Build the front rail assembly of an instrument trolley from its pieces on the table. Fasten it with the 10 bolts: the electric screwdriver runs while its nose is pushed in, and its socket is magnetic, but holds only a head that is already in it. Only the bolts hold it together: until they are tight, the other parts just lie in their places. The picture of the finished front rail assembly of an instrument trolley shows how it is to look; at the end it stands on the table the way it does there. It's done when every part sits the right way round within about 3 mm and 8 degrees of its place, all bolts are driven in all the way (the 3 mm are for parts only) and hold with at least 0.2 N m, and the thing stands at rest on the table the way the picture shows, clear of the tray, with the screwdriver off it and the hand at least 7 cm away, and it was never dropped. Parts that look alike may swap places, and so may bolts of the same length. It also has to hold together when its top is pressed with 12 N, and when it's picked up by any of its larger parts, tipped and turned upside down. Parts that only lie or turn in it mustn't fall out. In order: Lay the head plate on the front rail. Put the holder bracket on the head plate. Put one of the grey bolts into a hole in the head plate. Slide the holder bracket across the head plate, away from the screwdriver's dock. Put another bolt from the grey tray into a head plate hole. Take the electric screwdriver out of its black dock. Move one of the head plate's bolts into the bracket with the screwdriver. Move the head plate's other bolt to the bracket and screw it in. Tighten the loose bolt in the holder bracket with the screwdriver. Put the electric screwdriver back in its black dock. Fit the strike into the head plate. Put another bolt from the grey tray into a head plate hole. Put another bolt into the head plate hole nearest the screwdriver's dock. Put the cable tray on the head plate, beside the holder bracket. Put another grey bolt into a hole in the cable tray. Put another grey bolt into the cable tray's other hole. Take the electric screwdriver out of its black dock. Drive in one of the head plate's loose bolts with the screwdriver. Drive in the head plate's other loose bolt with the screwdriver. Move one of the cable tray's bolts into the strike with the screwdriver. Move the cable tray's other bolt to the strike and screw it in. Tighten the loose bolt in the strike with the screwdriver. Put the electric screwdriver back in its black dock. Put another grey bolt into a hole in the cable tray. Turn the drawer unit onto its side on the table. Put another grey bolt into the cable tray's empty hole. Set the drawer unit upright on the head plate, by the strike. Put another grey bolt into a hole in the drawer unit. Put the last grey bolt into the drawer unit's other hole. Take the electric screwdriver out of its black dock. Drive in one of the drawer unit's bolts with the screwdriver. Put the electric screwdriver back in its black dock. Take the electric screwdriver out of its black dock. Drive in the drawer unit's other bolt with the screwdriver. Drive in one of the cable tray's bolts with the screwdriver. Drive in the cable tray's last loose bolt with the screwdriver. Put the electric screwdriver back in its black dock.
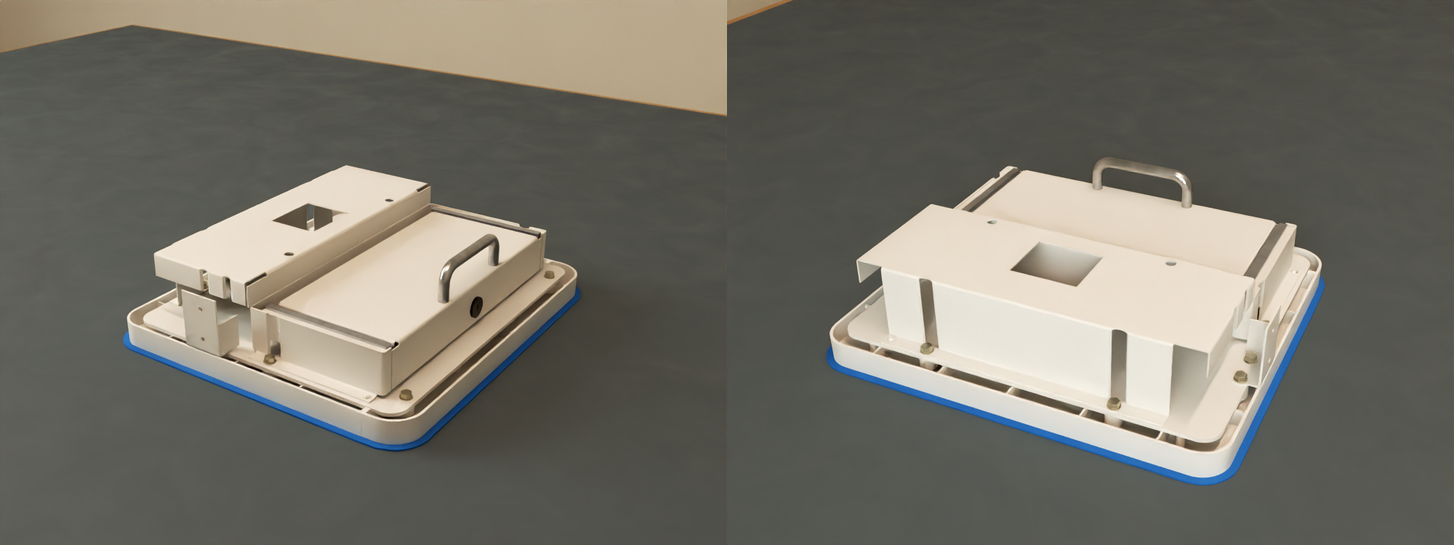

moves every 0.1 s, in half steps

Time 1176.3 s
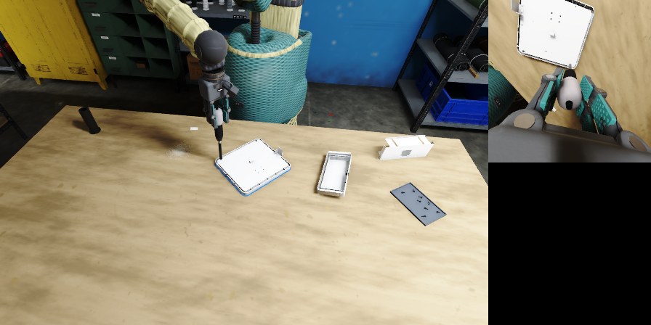C547 R482635421499600499420499440033e415565521

R500500504
hold
R500500504502492500500
R500500502504476500500
R500500502504468500500
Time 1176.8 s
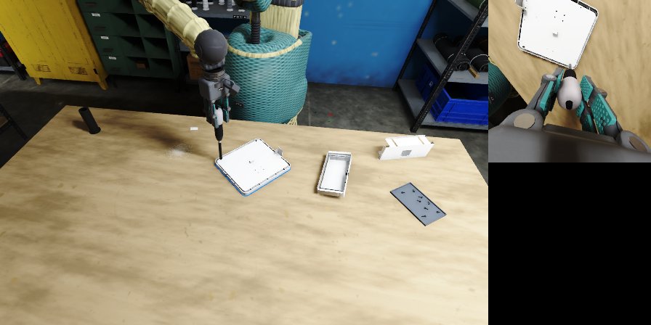C547 R482635421499600498428499431033e414566521

R500500500504466498500e479524483
R500498502504464500500
R500500502504464500500
R500500502504466500500
R500500502504466500500e481522485
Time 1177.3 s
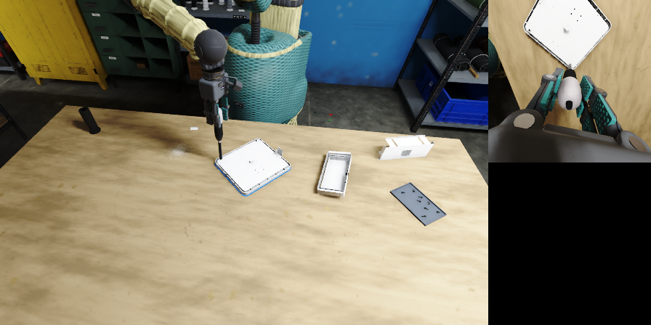C547 R482635422500600499454499411033e409570518

R500500502504464498500
R500500502504464498500
R500500504504466500500
R500500502504466500500
R500500498502474498500
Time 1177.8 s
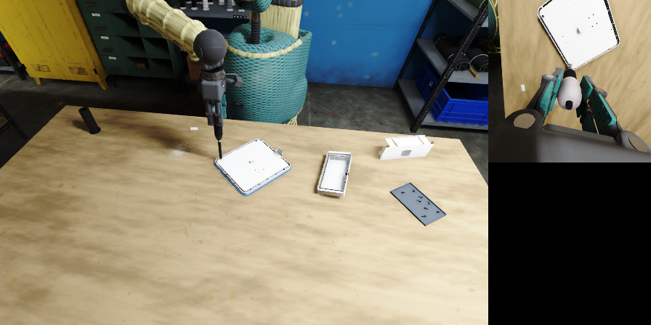C547 R482635422500600500485500401033e405575515

R500500496502488498500
R500500498500496500500
R500500498
R500500498
R498502496
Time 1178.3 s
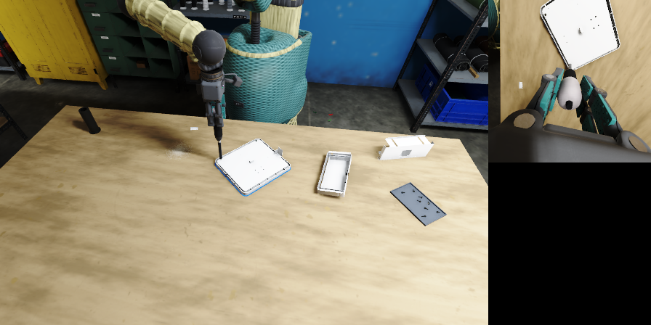C547 R482635421500600500489500401033e405576514

R498502496
R498502496
Re496506496
hold
R500500500
